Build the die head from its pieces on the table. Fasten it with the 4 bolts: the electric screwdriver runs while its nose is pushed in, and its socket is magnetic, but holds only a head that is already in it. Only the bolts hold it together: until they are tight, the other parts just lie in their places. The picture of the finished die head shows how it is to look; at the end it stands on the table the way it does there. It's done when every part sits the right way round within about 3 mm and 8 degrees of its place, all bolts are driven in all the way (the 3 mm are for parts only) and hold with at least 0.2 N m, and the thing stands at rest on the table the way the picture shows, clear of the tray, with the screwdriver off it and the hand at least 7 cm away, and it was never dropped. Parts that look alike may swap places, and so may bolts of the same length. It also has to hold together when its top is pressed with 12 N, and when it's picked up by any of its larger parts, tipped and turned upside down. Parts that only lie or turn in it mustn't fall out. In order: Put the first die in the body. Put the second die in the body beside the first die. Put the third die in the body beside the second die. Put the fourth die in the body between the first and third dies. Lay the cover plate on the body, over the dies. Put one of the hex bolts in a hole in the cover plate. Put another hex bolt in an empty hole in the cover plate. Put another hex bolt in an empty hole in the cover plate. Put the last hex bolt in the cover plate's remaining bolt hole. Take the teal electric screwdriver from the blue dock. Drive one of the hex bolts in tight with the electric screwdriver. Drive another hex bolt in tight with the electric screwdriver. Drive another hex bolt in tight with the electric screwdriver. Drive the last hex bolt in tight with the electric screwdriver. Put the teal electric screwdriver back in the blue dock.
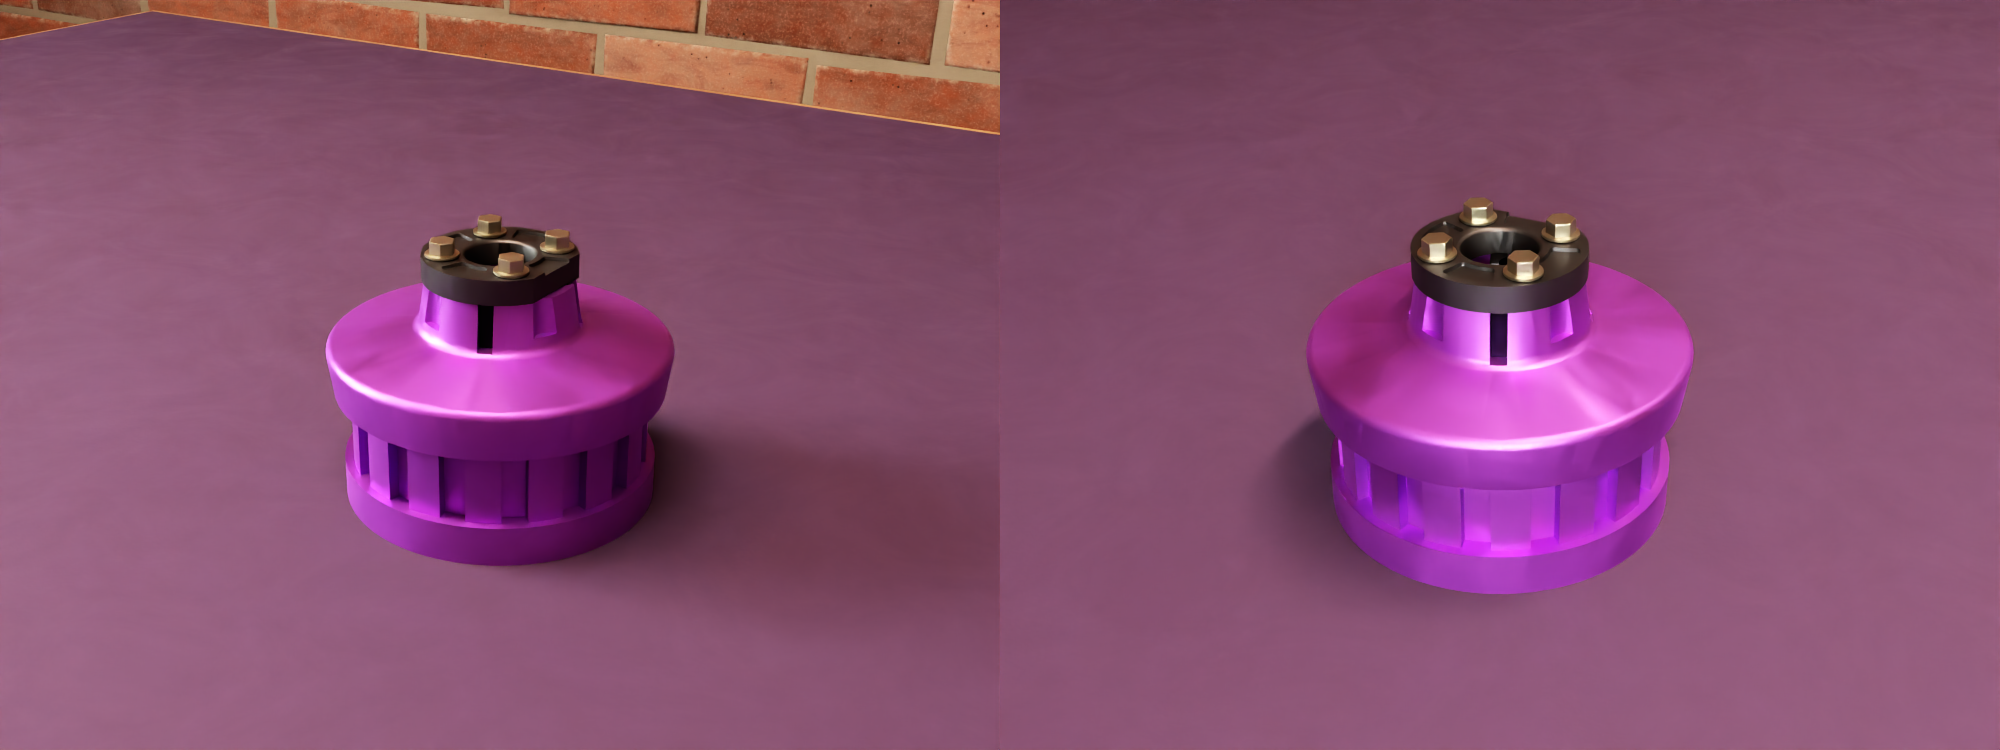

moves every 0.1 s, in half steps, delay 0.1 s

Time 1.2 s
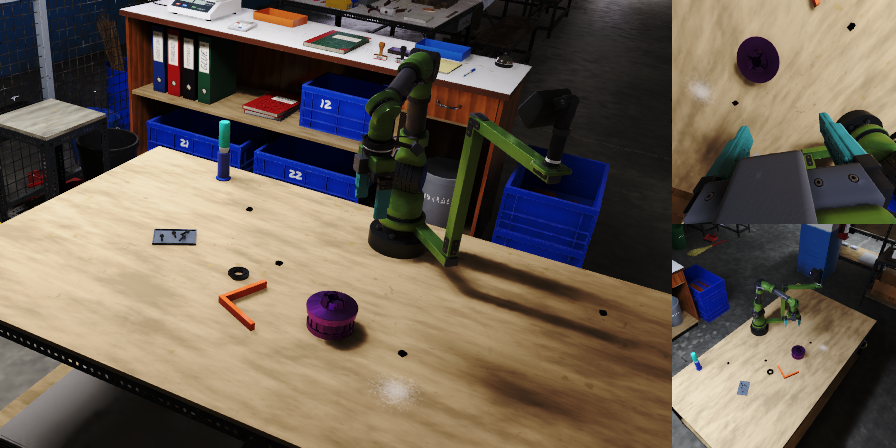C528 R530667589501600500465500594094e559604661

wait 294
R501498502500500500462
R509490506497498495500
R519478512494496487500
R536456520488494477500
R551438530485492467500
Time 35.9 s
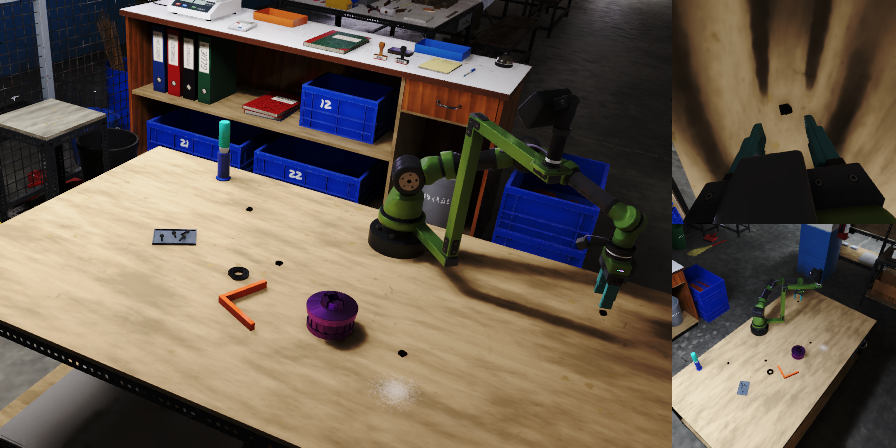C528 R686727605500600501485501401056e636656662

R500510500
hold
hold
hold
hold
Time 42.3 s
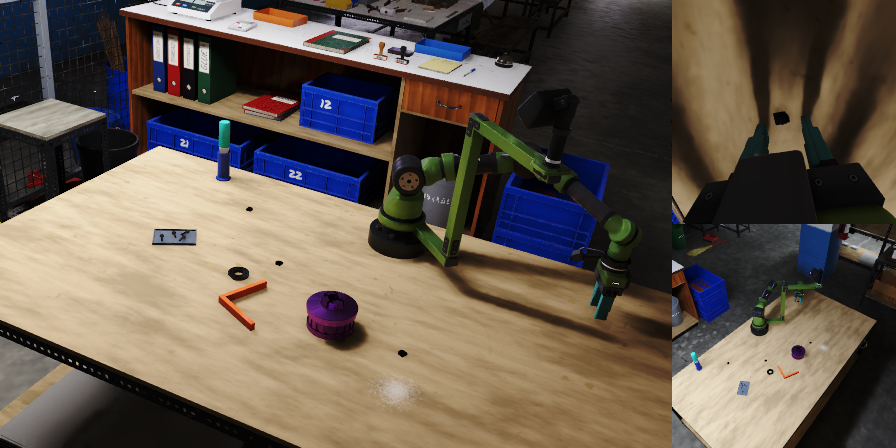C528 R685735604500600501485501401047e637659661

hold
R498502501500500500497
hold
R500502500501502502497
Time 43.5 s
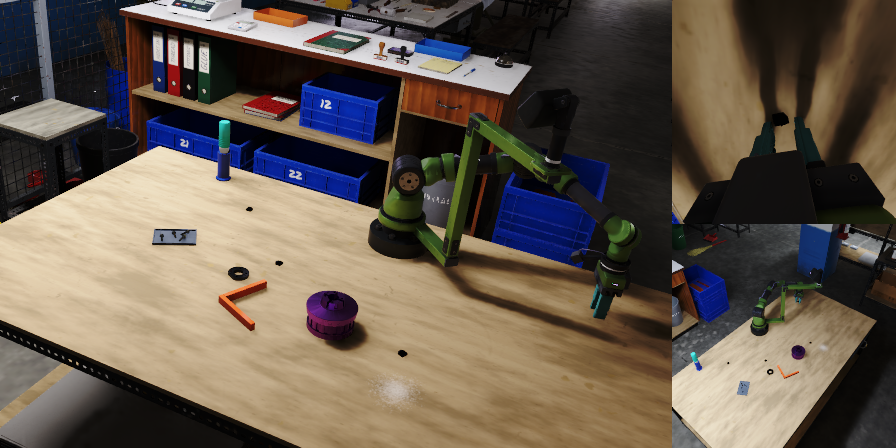C528 R685735604500600500485500401029e637660662

hold
R501502502501500502497
hold
R501502502500500500497
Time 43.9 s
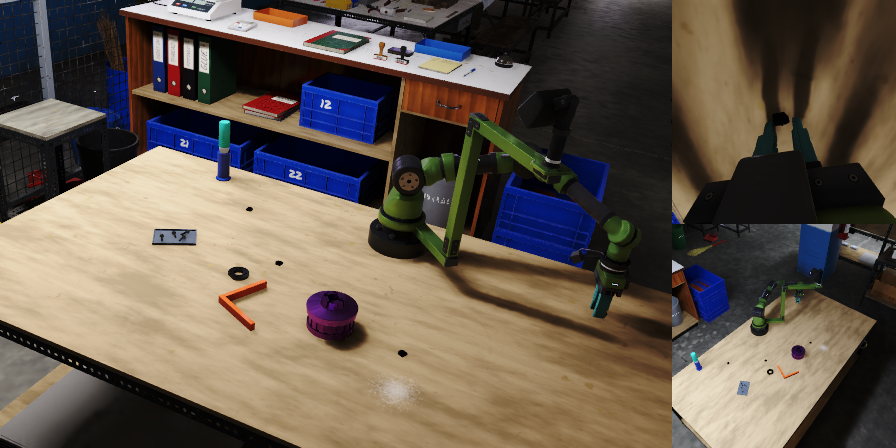C528 R685735604500600501485501401024e637660661

hold
R501502502502500499497
hold
R500502500500500500497
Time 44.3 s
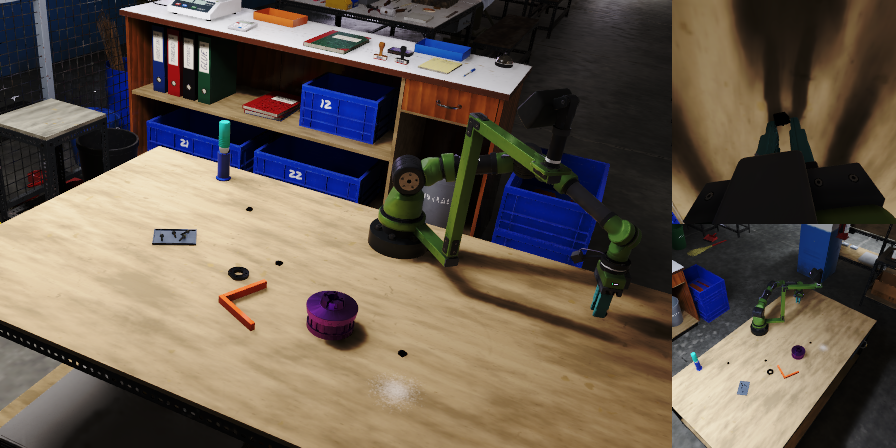C528 R685735604500600501485501401019e637660661

hold
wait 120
R500494500
R498484501
R500460500
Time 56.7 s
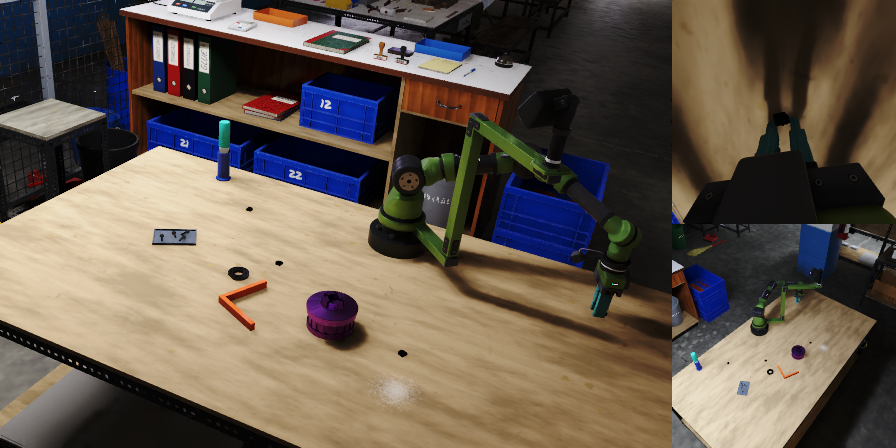C528 R685735604500600501485501401018e637659662

R501440502497500499500
R499422503492502498500
R497410502487504498500
R498402501480504498500
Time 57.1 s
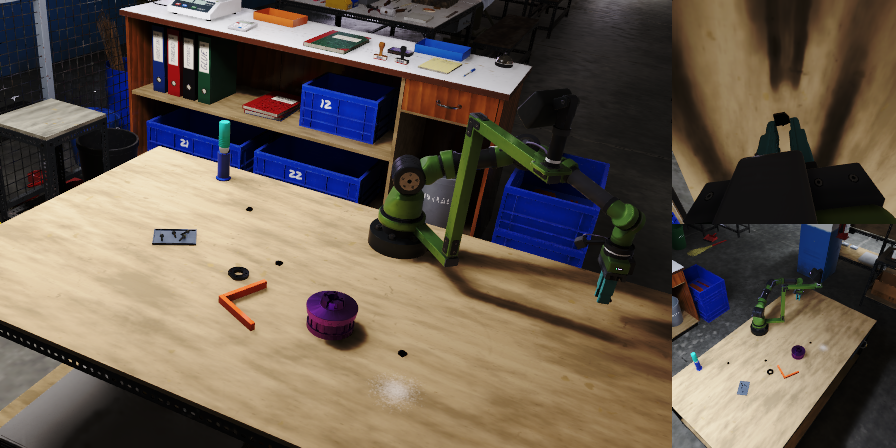C528 R685720605501600496484497401018e634650666

R497400499477506497500
R495400503477508497500
R490398506476508496500
R485396507477508493500
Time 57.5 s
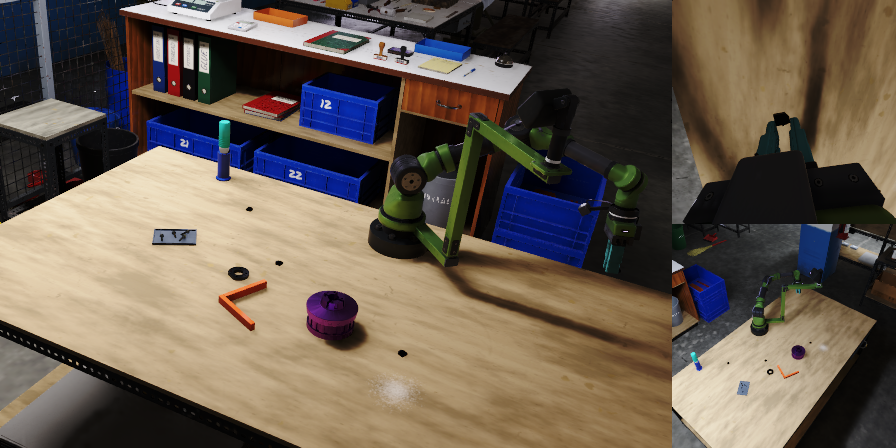C528 R684701605502598482479483404018e631644673

R481396507480510491500
R478400511482510490500
R475404513482510490500
R470404511484512489500
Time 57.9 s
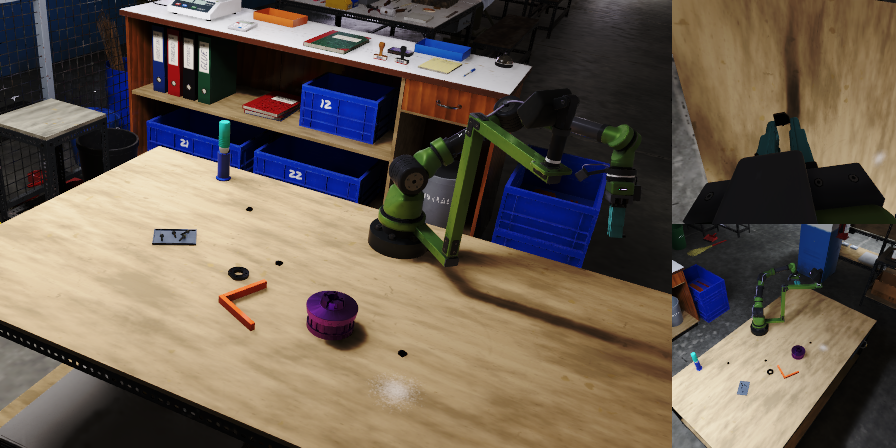C528 R680678607507594466471470409018e624635682

R467404511485514486500
R462406511486512485500e463476536
R458410511488512484500
R452412513490514483500
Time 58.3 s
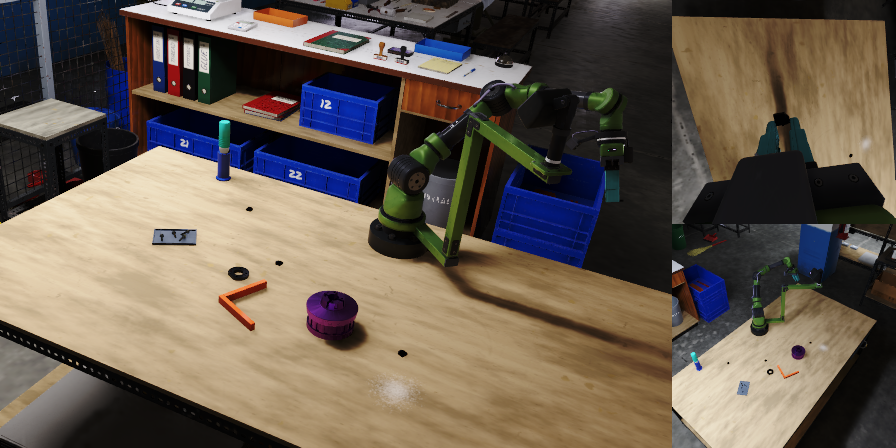C528 R673657609513588454459463417018e615628691

R446414512491514482500
R442416509491514482500
R440418508493514481500
R435426509495514480500
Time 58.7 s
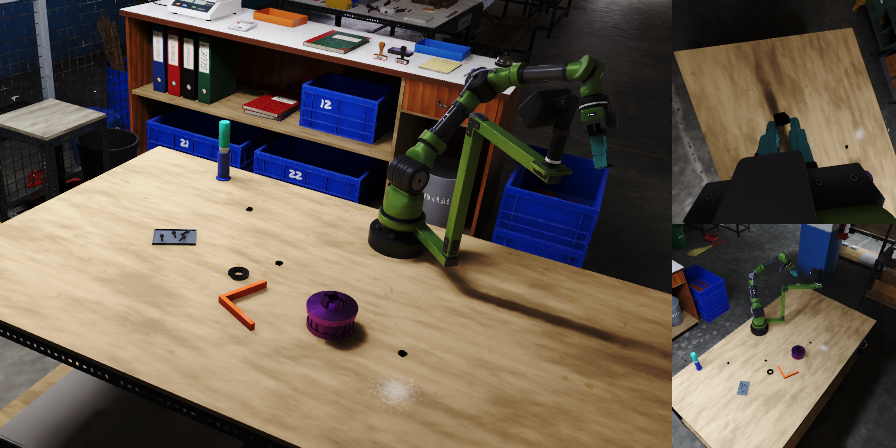C528 R661638612520582446446464424018e605622698

R427432507496514479500
R422440503496514479500e462492526
R417448499499514479500
R414454496499514479500
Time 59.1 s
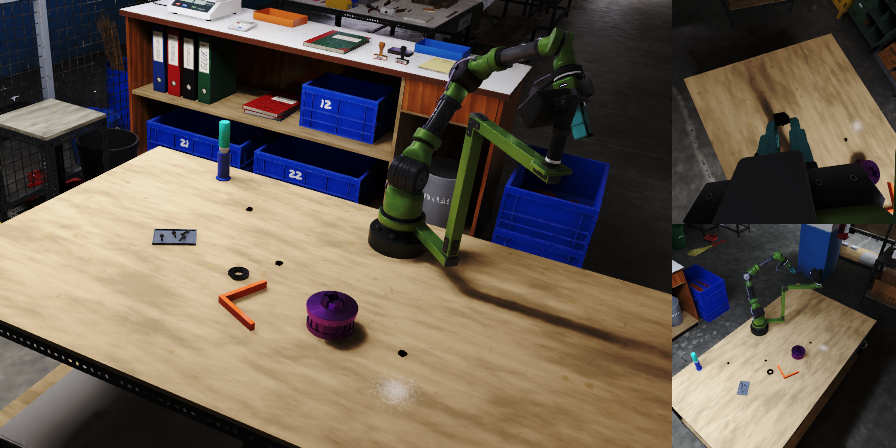C528 R646622613527576441433471432018e595619704

R410460494501514478500
R408466490502512480500
R404472488504512484500e475494506
R401482483505512485500
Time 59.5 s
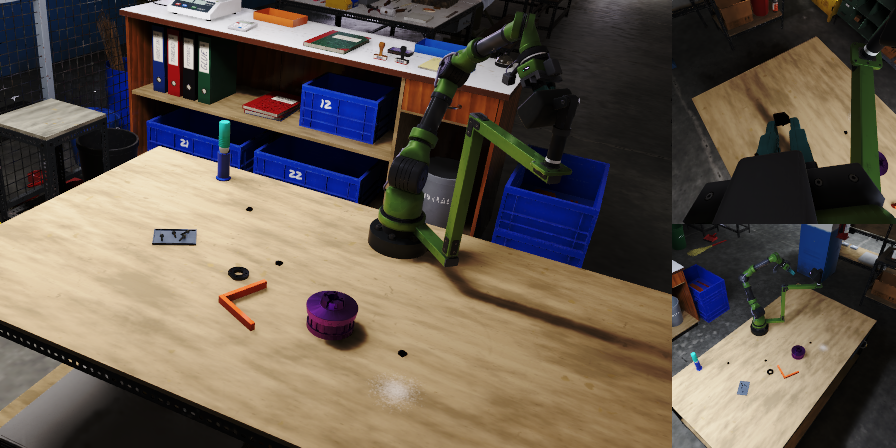C528 R626613612534571438423484439018e587617708

R400490474506512487500
R401500468508512490500
R405510466509512495500
R406520464509512499500
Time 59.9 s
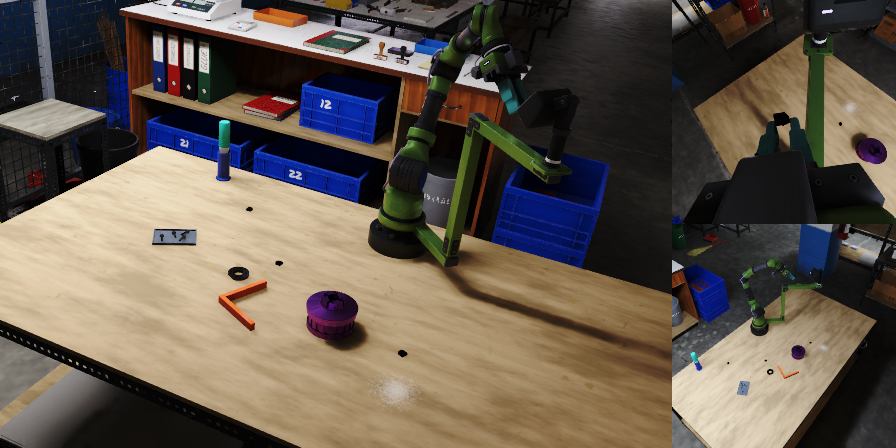C528 R604611607536571439416495446018e582615706

R407530463510510501500
R412538462512508504500
R418544461514508508500
R421552462516506511500
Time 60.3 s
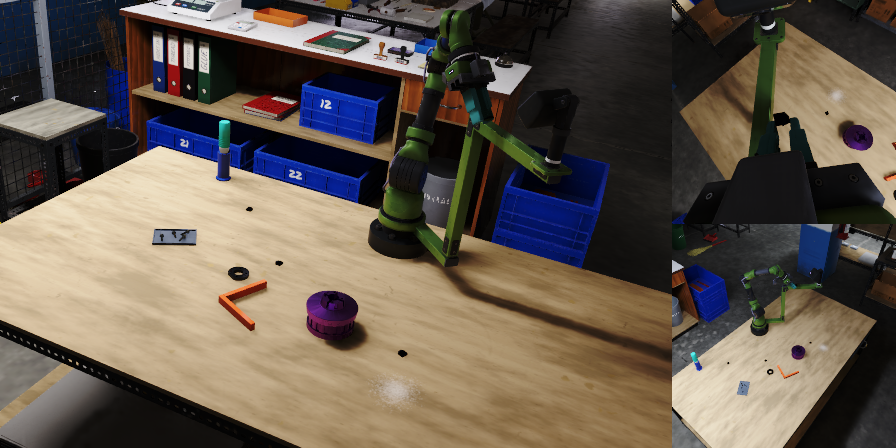C528 R582618597530576443412499452018e577609697

R423558462518504515500
R423564465519504516500
R422568468520502518500
R424570471521500520500
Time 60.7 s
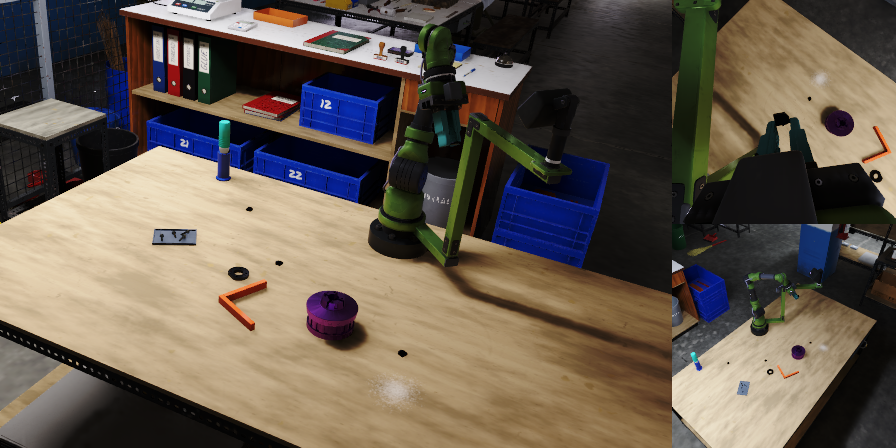C528 R567629590521585452411496454018e573606689

R425572473522498522500
R426574475523496523500
R427574476526494524500
R426576482526492524500
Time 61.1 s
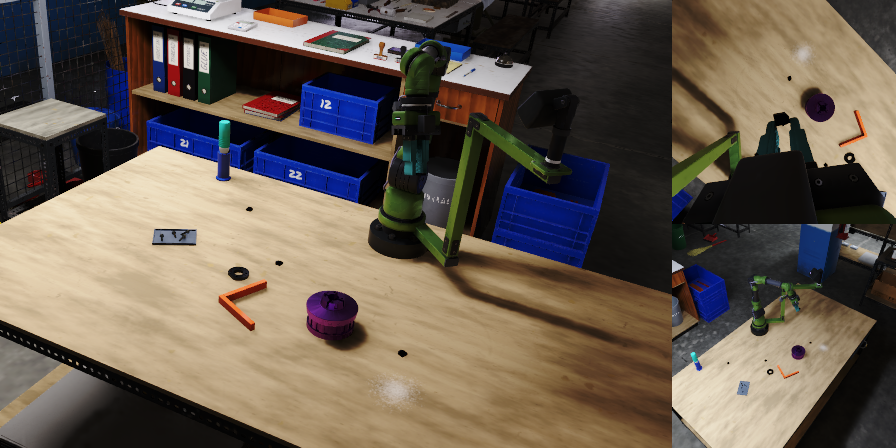C528 R550646584508594468413491452018e567604676

R424576487527490526500
R427578488530488526500
R430578484532486525500
R431578483532484525500
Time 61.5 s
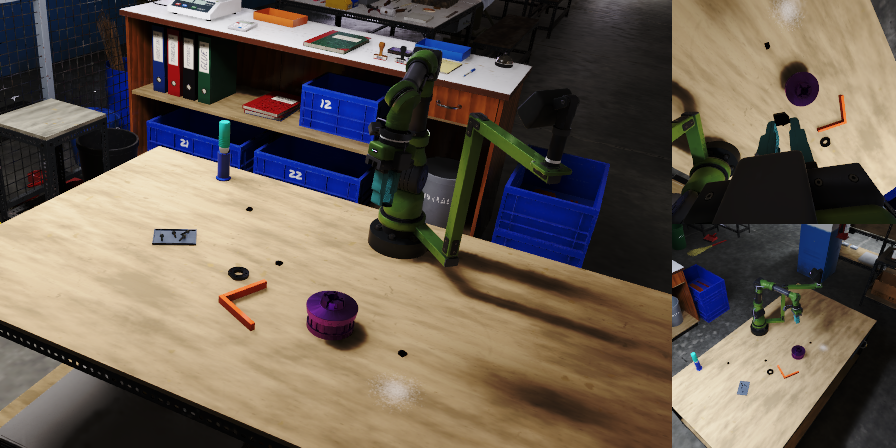C528 R533663581491599489419486442018e560604662

R431580486532482525500
R433578487532478525500
R435576486533476524500
R438574486532476523500
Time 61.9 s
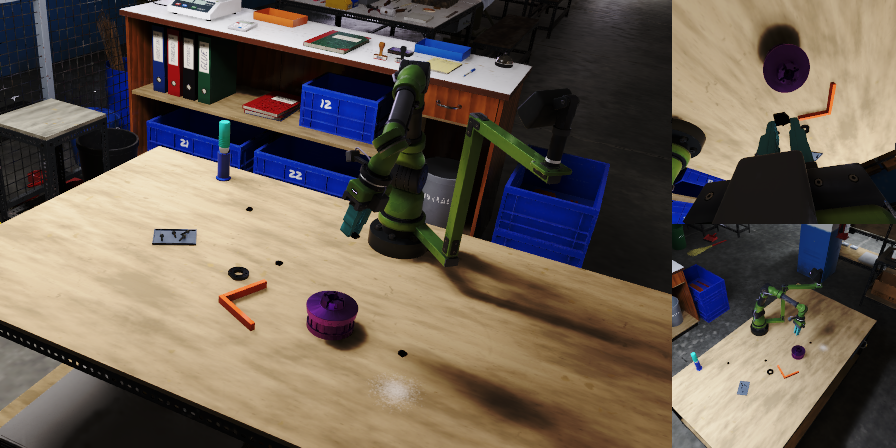C528 R518680578472595511431489428018e552609645

R441572487532476523500
R452570490528480518500
R464566491520484514500
R478558495511490507500
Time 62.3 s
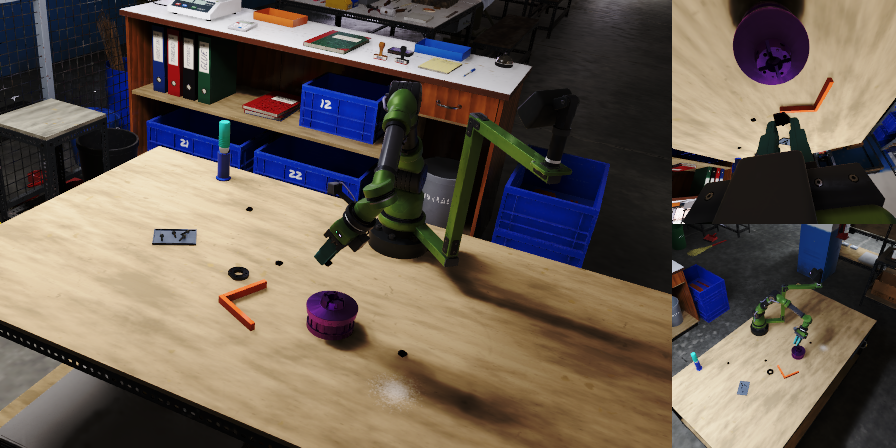C528 R506696575455585527446498416018e546617630

R493554500
R498542501
R500528500
R501514502
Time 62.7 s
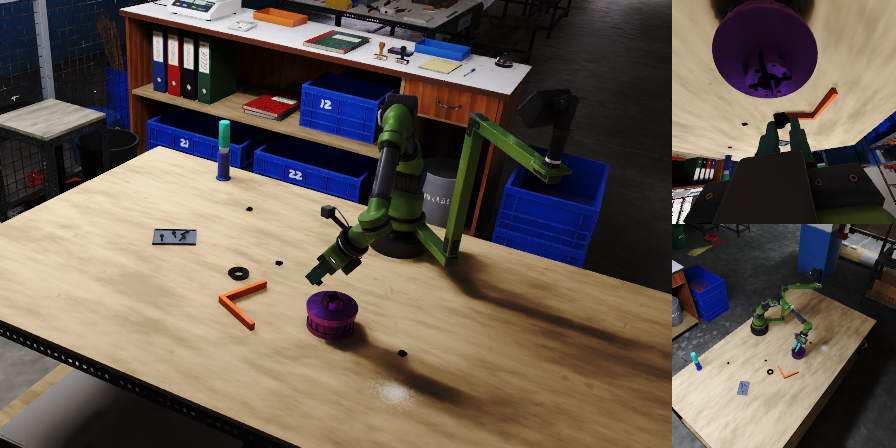C528 R502708574451582529450501414018e544622624

R501504502
hold
hold
hold
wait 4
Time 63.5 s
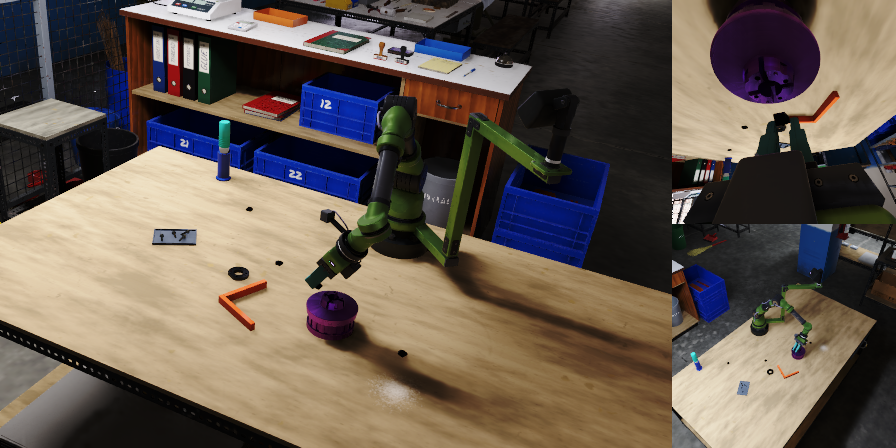C528 R503710575451582529450501414018e544622623

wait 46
R500504500
R498510501
R499520503
R502526503
R505526501
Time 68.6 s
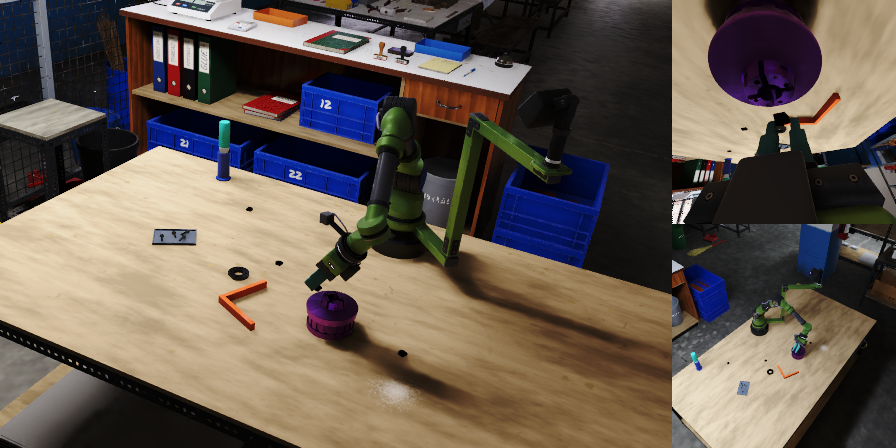C528 R502712575451582529450501414018e544623623

R508520498498500497500
R508508498494500490500
R508498498489500481500
R510494497483500473500
